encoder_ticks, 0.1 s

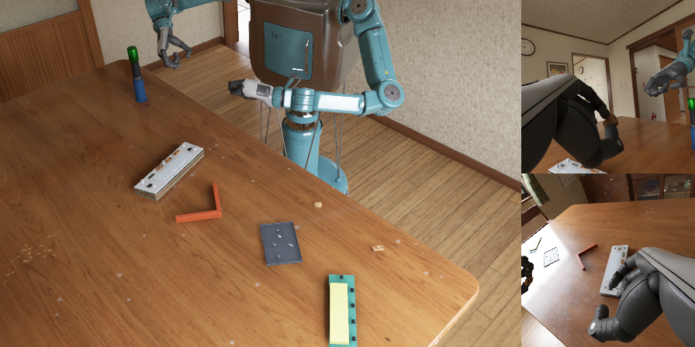R joints 42 66 -23 121 91 -60 65, 467 -198 260, -15 80 -58, 97 0 -26, 18, tips 17 24 107, 17 70 108, 6 43 74. L joints 46 38 -45 105 114 -28 -23, 496 13 226, -7 -86 -50, -65 42 -63, 4, tips 18 -33 106, 19 -60 107, 7 -44 66. Torso joints 255. Base. Camera 1599 821 1044, -64 -42 -64, -54 84 -1
2531,2800,1791,3430,3082,1363,2782,18,17,24,107,17,70,108,6,43,74,2570,2483,1534,3245,3341,1732,1792,4,18,-33,106,19,-60,107,7,-44,66,255,0,0,2048

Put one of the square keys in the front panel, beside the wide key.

2486,2730,1779,3438,3044,1457,2917,18,17,24,107,17,70,108,6,43,73,2466,2396,1651,3213,3437,1680,1612,0,18,-37,105,19,-57,105,7,-44,66,255,0,0,2048
